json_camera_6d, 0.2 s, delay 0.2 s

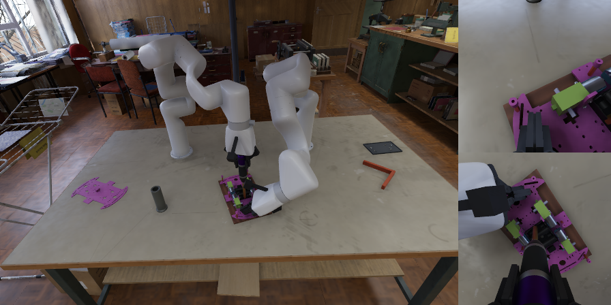R 49 33 882, 9 83 55, -93 -12 34, 31. L 68 214 898, -72 49 50, 20 -54 82, 0. Camera 724, -8 -83 -55
{"right": {"position": [0.049, 0.033, 0.882], "rotation": [-0.353, 0.543, -0.762, -0.931, -0.123, 0.343], "gripper": 0.031}, "left": {"position": [0.068, 0.214, 0.898], "rotation": [-0.667, -0.687, -0.288, 0.203, -0.540, 0.816], "gripper": 0.000}}

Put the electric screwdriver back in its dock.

{"right": {"position": [0.046, 0.023, 0.875], "rotation": [-0.354, 0.545, -0.761, -0.931, -0.123, 0.345], "gripper": 0.000}, "left": {"position": [0.068, 0.218, 0.900], "rotation": [-0.669, -0.685, -0.288, 0.202, -0.541, 0.816], "gripper": 0.000}}
